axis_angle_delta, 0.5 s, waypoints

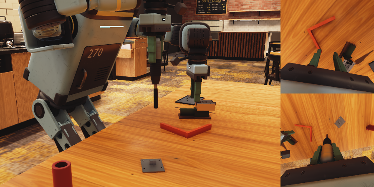R 499 -265 279, 0 0 -100, 0 -100 0, 32. L 551 -40 118, 0 0 -100, -55 84 0, 40. Base. Camera 850 -990 369, -47 85 -24, 87 49 -1

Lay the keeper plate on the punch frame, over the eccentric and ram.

right position: -0.1 0.0 0.1; rotation: 0.09 -0.08 0.99 0.2; gripper: 0.0
left position: 0.0 0.0 0.0; rotation: 0.64 -0.68 0.35 0.2
base: 0.0 -7.9 0.0
